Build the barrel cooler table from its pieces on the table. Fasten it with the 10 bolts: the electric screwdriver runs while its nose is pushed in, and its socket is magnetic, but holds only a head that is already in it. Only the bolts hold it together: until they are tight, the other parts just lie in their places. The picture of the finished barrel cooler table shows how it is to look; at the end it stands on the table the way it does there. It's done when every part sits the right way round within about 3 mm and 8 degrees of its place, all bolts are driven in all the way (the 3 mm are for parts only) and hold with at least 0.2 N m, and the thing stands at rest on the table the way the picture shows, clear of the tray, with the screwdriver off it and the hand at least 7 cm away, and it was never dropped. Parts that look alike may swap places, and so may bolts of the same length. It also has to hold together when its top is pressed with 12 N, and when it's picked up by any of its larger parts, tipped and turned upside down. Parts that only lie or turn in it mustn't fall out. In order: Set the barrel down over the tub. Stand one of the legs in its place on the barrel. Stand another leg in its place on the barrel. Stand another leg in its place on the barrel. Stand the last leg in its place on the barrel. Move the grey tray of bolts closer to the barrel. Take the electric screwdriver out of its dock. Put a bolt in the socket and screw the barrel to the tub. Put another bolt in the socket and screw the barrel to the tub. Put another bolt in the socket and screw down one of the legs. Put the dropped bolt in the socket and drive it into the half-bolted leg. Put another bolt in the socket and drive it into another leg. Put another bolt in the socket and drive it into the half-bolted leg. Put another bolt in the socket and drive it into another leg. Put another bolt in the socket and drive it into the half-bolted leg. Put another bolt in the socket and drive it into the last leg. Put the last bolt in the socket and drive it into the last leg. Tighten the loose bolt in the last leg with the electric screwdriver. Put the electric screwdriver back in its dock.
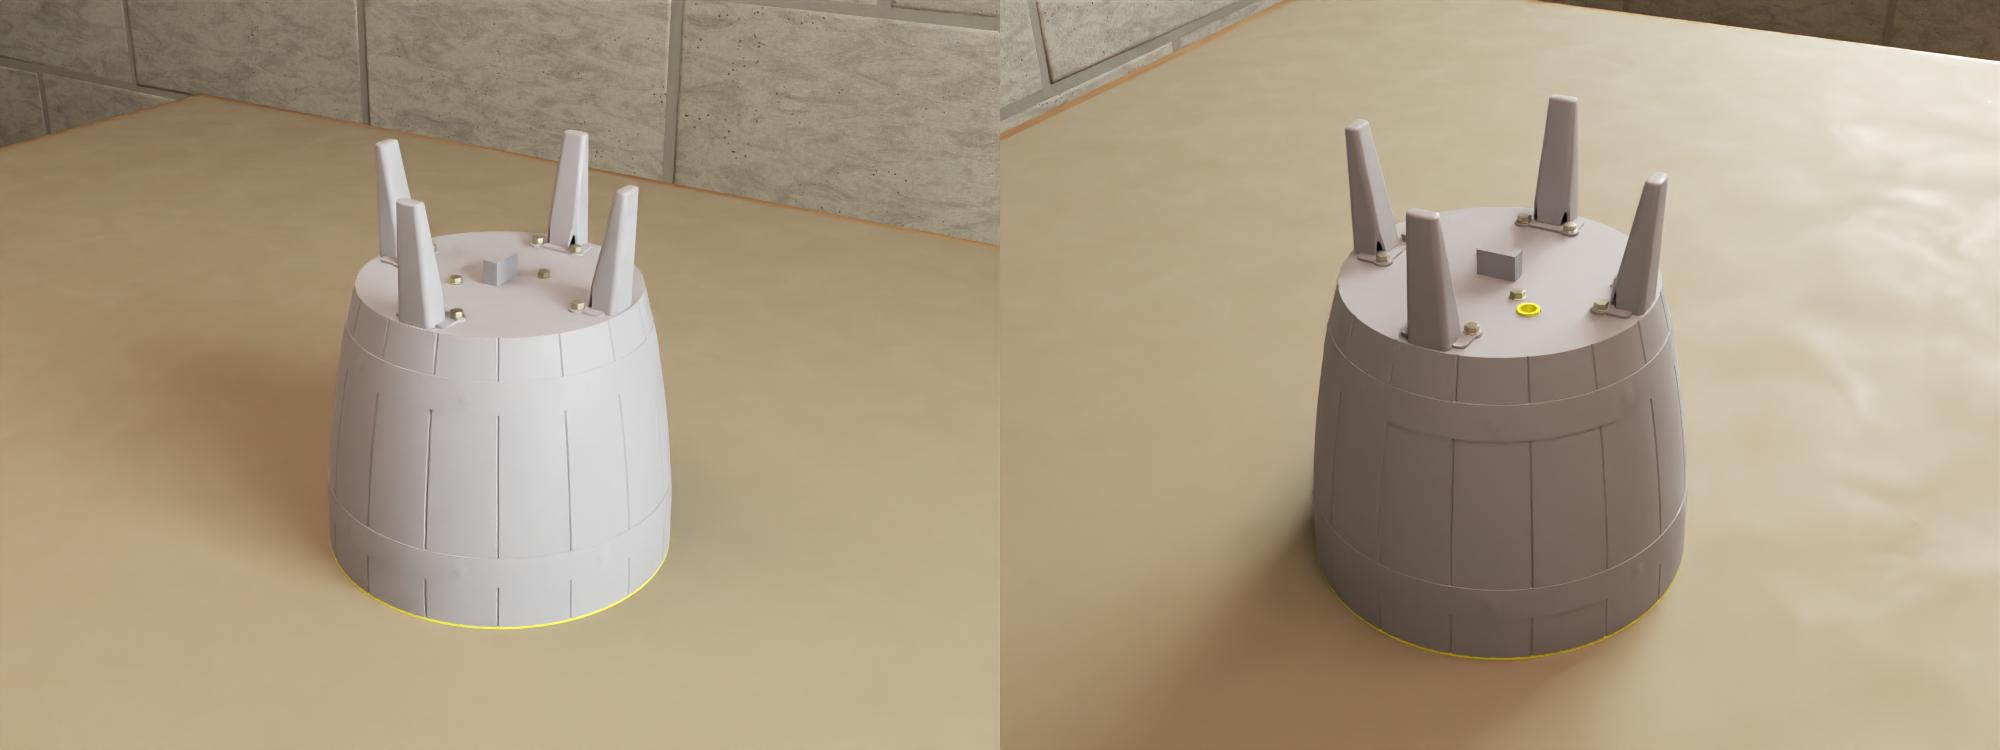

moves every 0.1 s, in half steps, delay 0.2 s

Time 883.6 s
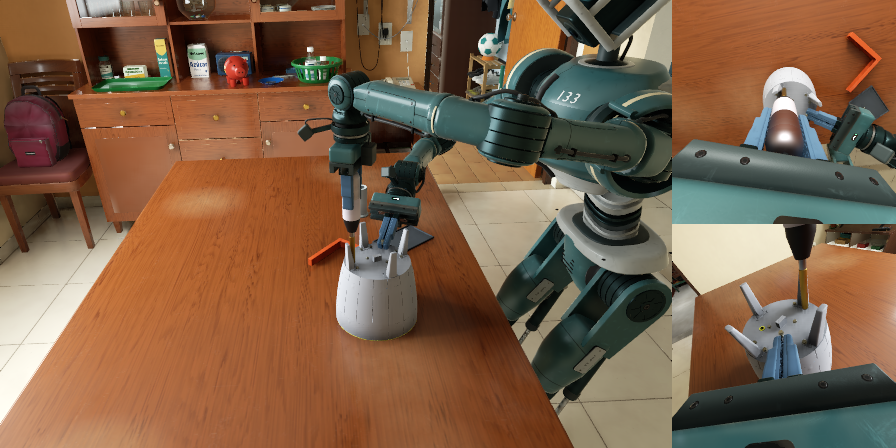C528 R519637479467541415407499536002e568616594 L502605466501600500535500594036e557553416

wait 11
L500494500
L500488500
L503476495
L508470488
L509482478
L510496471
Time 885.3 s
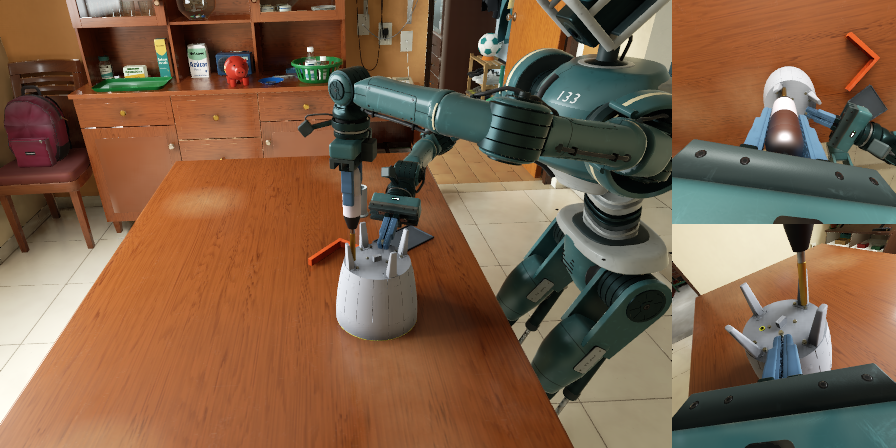C528 R519637479467541415407499536002e568616594 L503601465501600500535500594036e558552415

L508508478
L504514489
L502514498
L500508500
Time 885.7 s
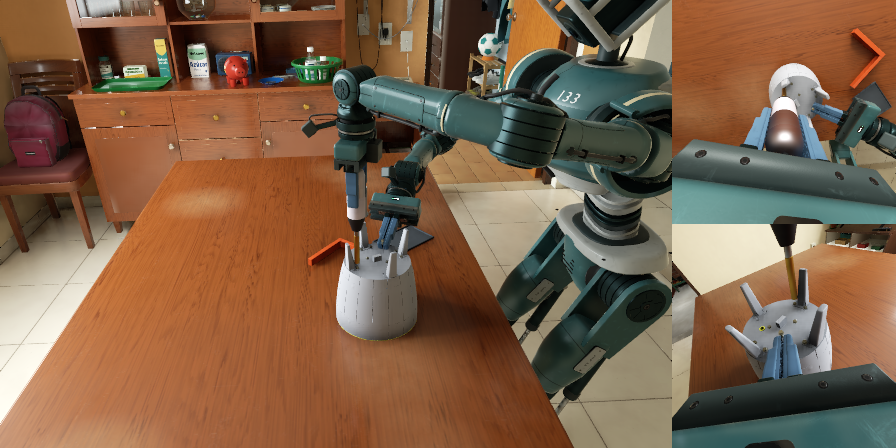C528 R519637479467541415407499536002e568616594 L504602461501600500535500594036e560553411

L500504500
L500502500
L500502500
hold
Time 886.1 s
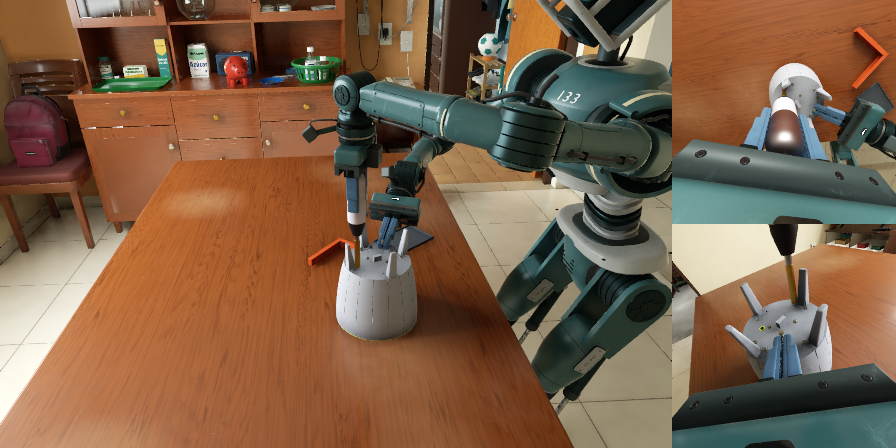C528 R519637479467541415407499536002e568616594 L504604461501600500535500594036e560553411

hold
hold
hold
hold
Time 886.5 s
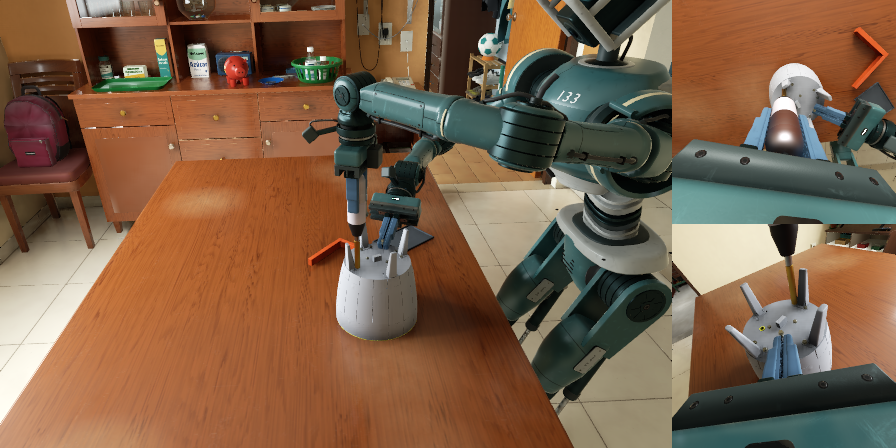C528 R519637479467541415407499536002e568616594 L504604461501600500535500594036e560553411

hold
hold
hold
hold
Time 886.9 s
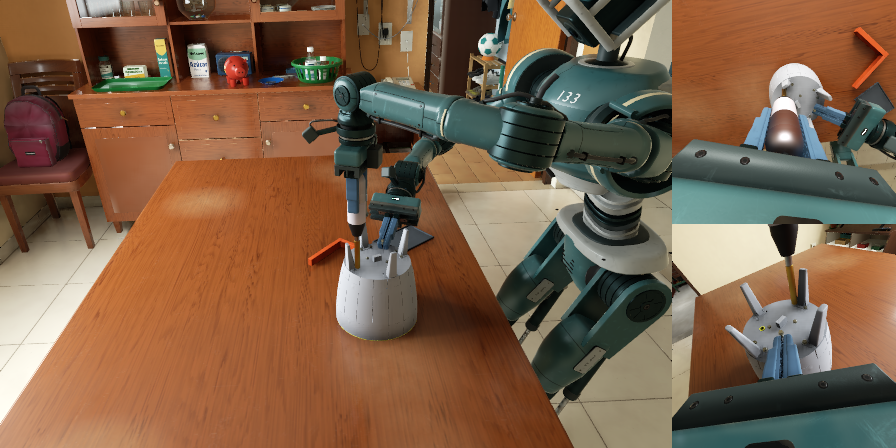C528 R519637479467541415407499536002e568616594 L504604461501600500535500594036e560553411

hold
hold
hold
hold
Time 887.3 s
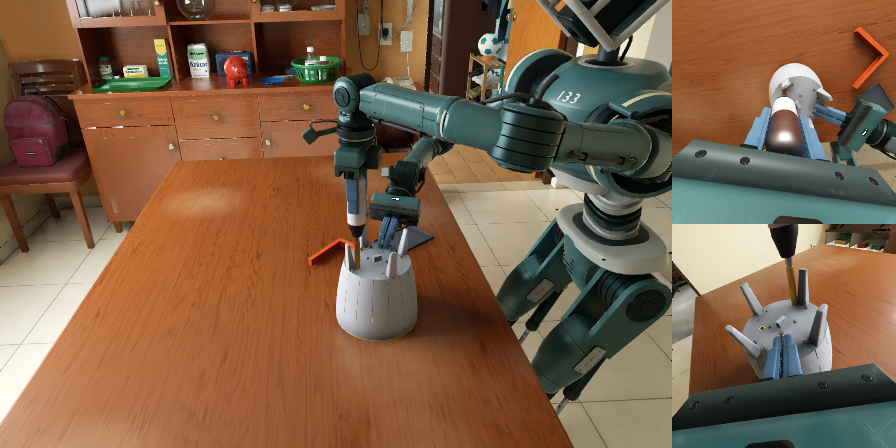C528 R519637479467541415407499536002e568616594 L504604461501600500535500594036e560553411

hold
hold
hold
hold
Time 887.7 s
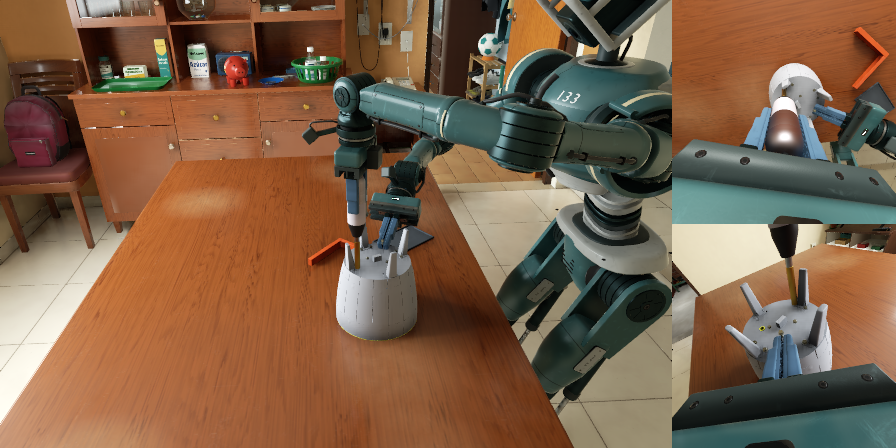C528 R519637479467541415407499536002e568616594 L504604461501600500535500594036e560553411

hold
hold
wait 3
L500498500e502492502
L500502500
